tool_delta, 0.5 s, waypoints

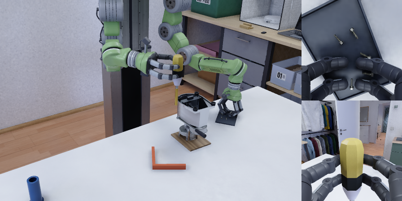R 98 423 1084, 92 7 -38, -38 0 -92, 26, tips 18 -21 146, 18 22 146, -18 21 146, -18 -22 146. L 413 835 1506, -6 100 -6, -70 0 71, 9, tips 18 13 131, 18 -13 131, -18 -13 130, -18 13 130. Base. Camera 1597, 1 45 89, 100 -1 0

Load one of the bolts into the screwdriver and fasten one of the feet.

R501500500500500500485t500532483i500454470m500454470r500545472 L500501501500500500494t500496499i500504498m500503499r500497499 B500500500
